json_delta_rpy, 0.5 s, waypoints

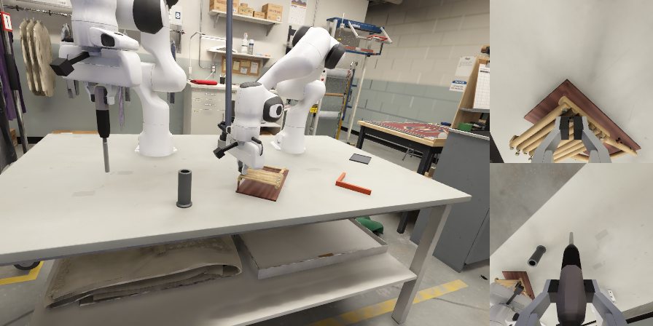R 577 -508 308, 0 0 -100, -61 -79 0, 27. L 510 -105 81, 0 0 -100, -99 -16 0, 5. Camera 1292 -425 406, -87 36 -33, 35 93 10

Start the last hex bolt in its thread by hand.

{"right": {"position": {"x": -0.2, "y": -0.1, "z": 0.9}, "grip": 0.00}, "left": {"position": {"x": -0.8, "y": 0.2, "z": 1.6}, "grip": 0.08}}
